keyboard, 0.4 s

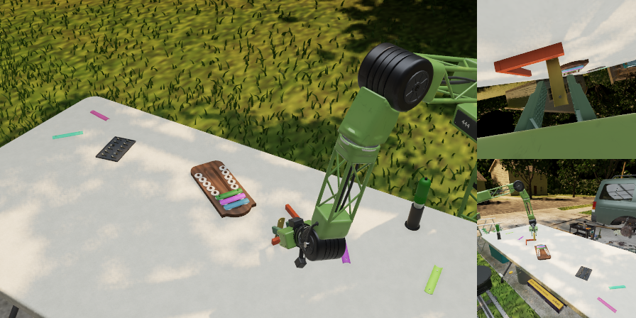R 138 1057 1096, -38 51 77, -90 -1 -43, 38. Base. Camera 1123, 1 59 81, 100 -1 0

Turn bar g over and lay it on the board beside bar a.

> a1 k4 l2
